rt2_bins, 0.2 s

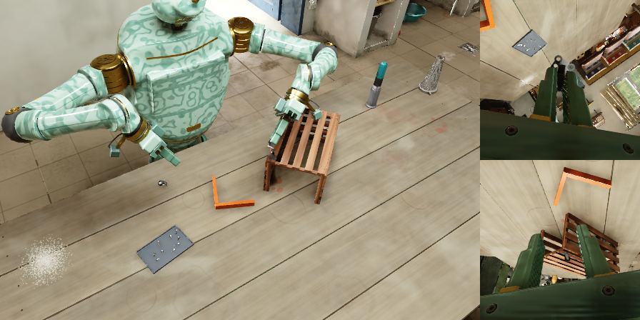R 459 -205 268, 20 51 -84, -97 0 -23, 36. L 554 76 274, 30 -75 -59, 69 -26 68, 8. Base. Camera 1196 -448 1038, -59 37 -72, 53 85 1

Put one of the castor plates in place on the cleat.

0 113 96 123 96 149 106 171 138 144 120 169 111 96 255 128 128 128
